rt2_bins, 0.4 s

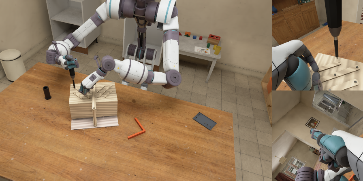R 629 -183 414, -33 94 12, 95 32 4, 0, tips 85 117 99, 32 48 80, 7 45 73. L 659 -163 204, -9 -28 -96, -94 33 0, 0, tips 24 -47 133, 27 -71 135, 9 -54 93. Base. Camera 1587 382 1150, -74 -17 -65, -29 95 8

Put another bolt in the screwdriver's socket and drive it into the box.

0 127 122 120 126 126 128 255 128 128 128 128 128 128 128 128 128 128 122 128 132 128 126 255 128 128 128 128 128 128 128 128 128 128 128 128
